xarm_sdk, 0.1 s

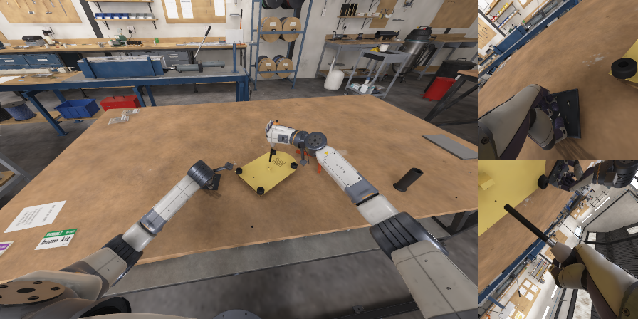R 771 9 214, 94 34 -4, -34 93 -11, 0, tips 35 64 103, 20 38 68, 5 37 68, -9 33 64, -22 31 61. L 575 252 3, 8 -3 -100, -85 -53 -5, 6, tips 17 -32 106, 18 -62 108, 6 -43 74, -10 -41 66, -21 -39 60. Base. Head 12 42. Camera 132 17 582, 73 15 -67, 20 -98 0
right.set_servo_cartesian([770.7, 9.3, 214.3, -111.1, 82.9, -90.9])
right.set_gripper_position(0)
right.move_thumb(35.2, 64.2, 102.8)
right.move_index(19.8, 38.0, 67.6)
right.move_middle(5.3, 36.7, 67.7)
right.move_ring(-9.2, 32.6, 63.6)
right.move_little(-21.5, 30.7, 61.4)
left.set_servo_cartesian([575.3, 252.4, 2.5, -177.2, -3.9, -58.2])
left.set_gripper_position(53)
left.move_thumb(17.3, -31.8, 106.2)
left.move_index(18.1, -62.2, 108.2)
left.move_middle(6.5, -43.4, 74.3)
left.move_ring(-9.6, -40.6, 65.9)
left.move_little(-21.4, -39.4, 60.0)
base.move(0.0, 0.0, 0.0)
head.move(11.8, 41.9)

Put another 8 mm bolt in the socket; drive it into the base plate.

right.set_servo_cartesian([770.0, 9.8, 216.3, -110.6, 83.2, -90.5])
right.move_thumb(34.7, 65.6, 102.0)
right.move_index(20.3, 47.0, 57.6)
right.move_middle(5.2, 45.7, 57.2)
right.move_ring(-10.3, 43.4, 52.5)
right.move_little(-21.0, 39.6, 46.3)
left.set_servo_cartesian([575.2, 252.7, -1.2, -177.2, -3.9, -58.2])
left.set_gripper_position(51)
left.move_thumb(17.4, -32.3, 106.3)
left.move_index(18.1, -62.2, 108.1)
left.move_middle(6.4, -43.5, 73.9)
left.move_ring(-9.6, -40.6, 66.0)
left.move_little(-21.2, -39.4, 59.5)
base.move(0.0, 0.1, 0.0)
head.move(11.7, 41.9)
